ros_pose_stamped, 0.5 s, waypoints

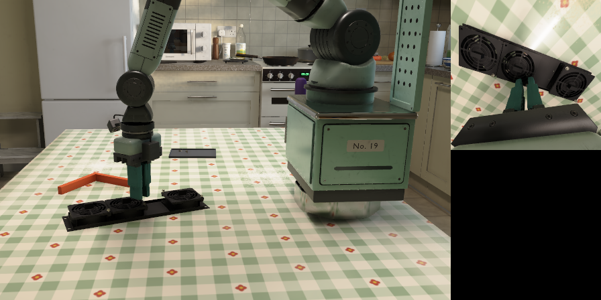R 449 44 56, 0 0 -100, -63 -77 0, 12. Camera 362 1009 400, -10 -96 -25, -100 10 1
pose: {position: {x: 0.4489, y: 0.0444, z: 0.0559}, orientation: {x: 0.942, y: -0.336, z: 0.000, w: 0.000}}
gripper: {position: 0.0118}

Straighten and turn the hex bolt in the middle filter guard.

pose: {position: {x: 0.4475, y: 0.0439, z: 0.0388}, orientation: {x: 0.926, y: -0.378, z: 0.004, w: 0.001}}
